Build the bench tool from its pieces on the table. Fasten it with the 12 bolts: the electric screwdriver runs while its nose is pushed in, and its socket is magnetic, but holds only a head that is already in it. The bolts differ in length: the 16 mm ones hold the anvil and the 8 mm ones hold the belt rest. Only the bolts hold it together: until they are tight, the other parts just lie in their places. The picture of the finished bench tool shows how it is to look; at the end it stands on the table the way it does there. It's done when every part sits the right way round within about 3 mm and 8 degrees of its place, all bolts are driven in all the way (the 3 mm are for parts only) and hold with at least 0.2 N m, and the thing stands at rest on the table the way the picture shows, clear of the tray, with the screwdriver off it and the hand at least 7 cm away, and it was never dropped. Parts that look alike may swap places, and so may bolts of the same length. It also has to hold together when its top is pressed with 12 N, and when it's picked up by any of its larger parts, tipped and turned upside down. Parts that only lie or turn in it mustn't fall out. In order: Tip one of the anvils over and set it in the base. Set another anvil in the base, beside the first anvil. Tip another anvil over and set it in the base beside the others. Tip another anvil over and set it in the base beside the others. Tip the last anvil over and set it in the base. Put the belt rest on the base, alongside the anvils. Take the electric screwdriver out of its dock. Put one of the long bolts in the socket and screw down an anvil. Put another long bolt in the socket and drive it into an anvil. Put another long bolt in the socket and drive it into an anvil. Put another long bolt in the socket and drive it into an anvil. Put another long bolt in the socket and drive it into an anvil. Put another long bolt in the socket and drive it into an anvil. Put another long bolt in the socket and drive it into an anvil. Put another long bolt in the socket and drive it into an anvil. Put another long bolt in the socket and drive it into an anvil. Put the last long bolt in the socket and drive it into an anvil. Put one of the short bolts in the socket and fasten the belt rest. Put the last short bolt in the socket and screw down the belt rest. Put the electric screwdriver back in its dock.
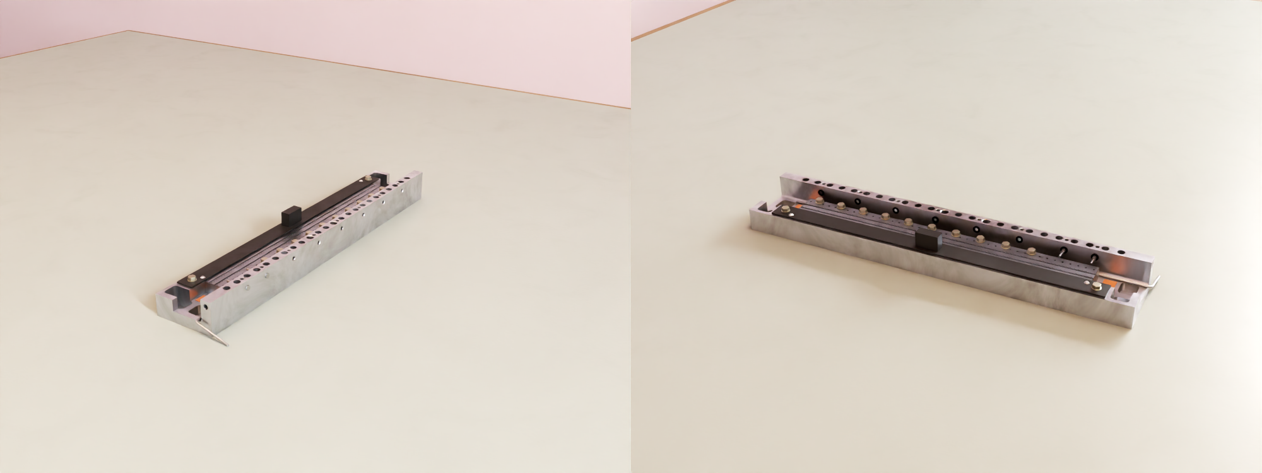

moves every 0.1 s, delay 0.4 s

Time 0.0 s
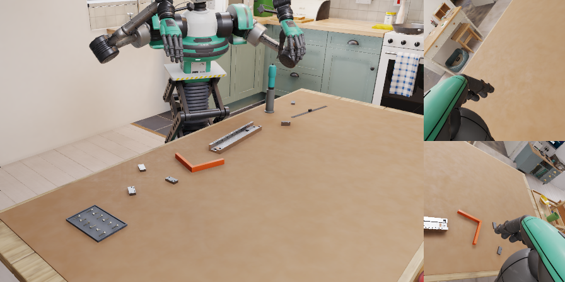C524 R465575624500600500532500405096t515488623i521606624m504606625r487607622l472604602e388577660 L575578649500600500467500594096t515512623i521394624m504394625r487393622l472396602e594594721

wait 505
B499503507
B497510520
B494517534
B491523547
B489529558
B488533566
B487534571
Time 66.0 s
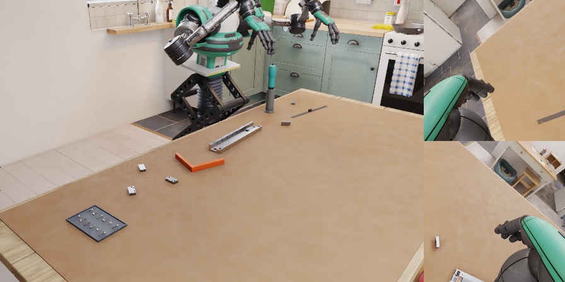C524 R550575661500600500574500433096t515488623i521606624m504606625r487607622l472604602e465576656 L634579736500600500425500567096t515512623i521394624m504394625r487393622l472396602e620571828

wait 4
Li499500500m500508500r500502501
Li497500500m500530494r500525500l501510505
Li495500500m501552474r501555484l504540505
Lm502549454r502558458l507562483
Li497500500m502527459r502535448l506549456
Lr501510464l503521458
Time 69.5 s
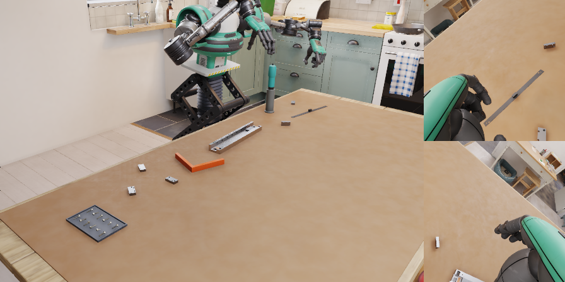C524 R550575661500600500574500433096t515488623i521606624m504606625r487607622l472604602e465576656 L620615736470596499471492595025t515482609i516426607m506457573r490460565l479461559e613581842

L486539498497516509500
L486540498497515509500
L485540498497515508500
L488535500498511506500
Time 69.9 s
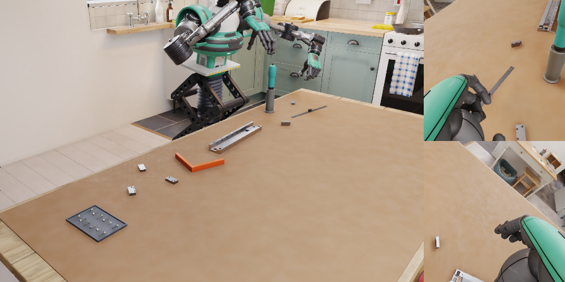C524 R550575661500600500574500433096t515488623i521606624m504606625r487607622l472604602e465576656 L612631735458590503495494600029t516484607i516423607m506457575r490460566l479461560e612588838

L494527501499506503500
L499516501
hold
L500501500
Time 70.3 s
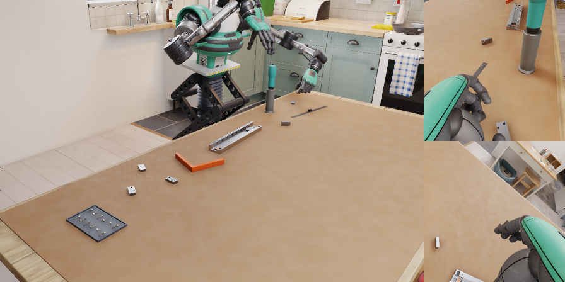C524 R550575661500600500574500433096t515488623i521606624m504606625r487607622l472604602e465576656 L606648735448585511518499598029t516484607i516423607m506457575r490460566l479461560e610599831

hold
hold
hold
hold
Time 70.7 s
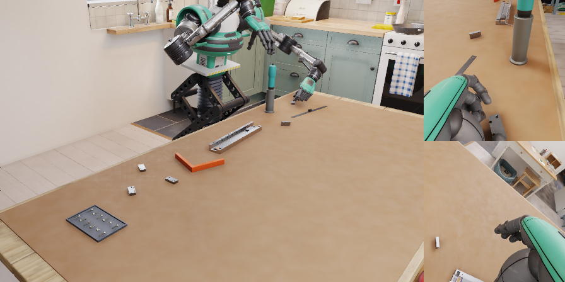C524 R550575661500600500574500433096t515488623i521606624m504606625r487607622l472604602e465576656 L605654735447584512521500598029t516484607i516423607m506457575r490460566l479461560e609601830

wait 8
L500501501
L501503502500501500500
L501505502
L500505501500501500500
L500505501500501500500
L501505502500502500500
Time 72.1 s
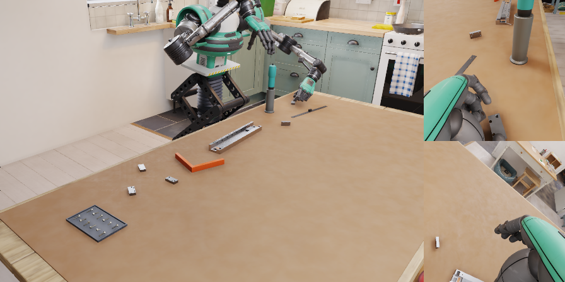C524 R550575661500600500574500433096t515488623i521606624m504606625r487607622l472604602e465576656 L605655736447584512522500598029t516484607i516423607m506457575r490460566l479461560e609601830

L501505502
L501505500
L500505500
L500504501
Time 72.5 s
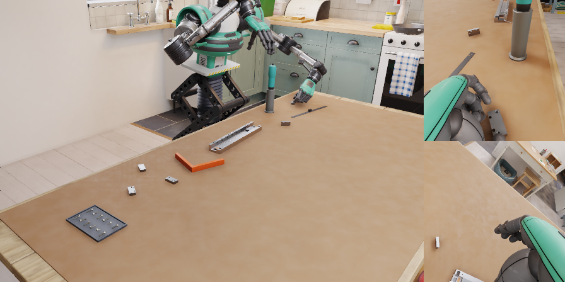C524 R550575661500600500574500433096t515488623i521606624m504606625r487607622l472604602e465576656 L606657736447584513523500597029t516484607i516423607m506457575r490460566l479461560e609602829

L500504501e502499501
L500504500
L500503499
L499502499
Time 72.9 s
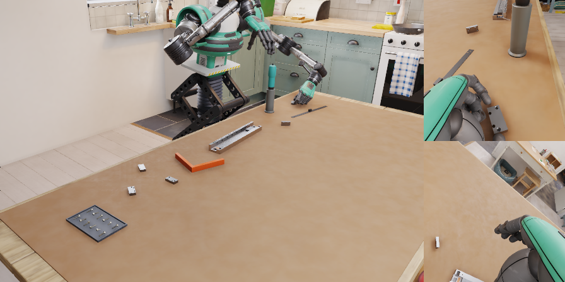C524 R550575661500600500574500433096t515488623i521606624m504606625r487607622l472604602e465576656 L606659736447584513524500597029t516484607i516423607m506457575r490460566l479461560e608602828

L499503500
L499499501
hold
L500500500
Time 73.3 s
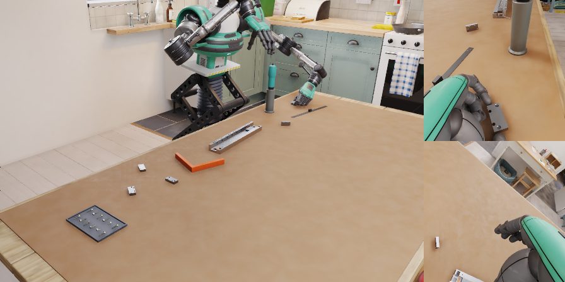C524 R550575661500600500574500433096t515488623i521606624m504606625r487607622l472604602e465577656 L606660736447584513524500597029t516484607i516423607m506457575r490460566l479461560e609602828

hold
hold
hold
hold
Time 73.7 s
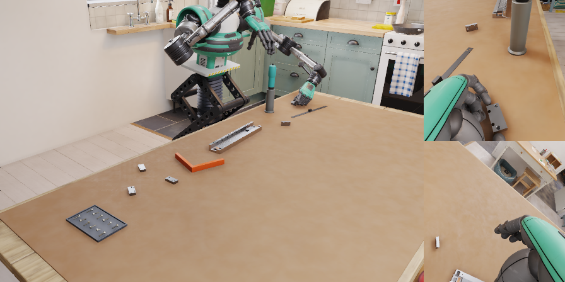C524 R550575661500600500574500433096t515488623i521606624m504606625r487607622l472604602e465577656 L606660736447584513524500597029t516483607i516423607m506457575r490460566l479461560e609602828

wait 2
Lt500497500i500503500
Lt501495500i500505500
hold
Lt501496500i501505501
L499500500t500501500i500501500
Lt500498499i501504499m500500498r500500499l500500499
Lt500494498i501507497m500500497r500500497l500500497
